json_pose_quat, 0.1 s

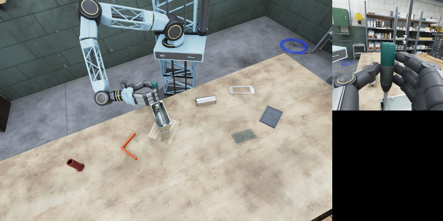R 565 -3 315, -31 95 2, 95 31 0, 25, tips 0 -26 176, 30 23 178, 0 22 178, -30 22 178. Base. Camera 1110 251 970, -53 -20 -82, -21 97 -10
{"arm": {"position": [0.565, -0.003, 0.315], "rotation": [0.579, -0.411, -0.567, -0.417], "gripper": 0.025, "thumb": [0.000, -0.026, 0.176], "index": [0.030, 0.023, 0.178], "middle": [0.000, 0.022, 0.178], "ring": [-0.030, 0.022, 0.178]}, "base": [0.000, 0.000, 0.000]}

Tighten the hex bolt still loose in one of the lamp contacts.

{"arm": {"position": [0.565, -0.003, 0.313], "rotation": [0.578, -0.412, -0.567, -0.417], "gripper": 0.010, "thumb": [0.000, -0.003, 0.167], "index": [0.030, 0.009, 0.174], "middle": [0.000, 0.006, 0.173], "ring": [-0.030, 0.009, 0.173]}}
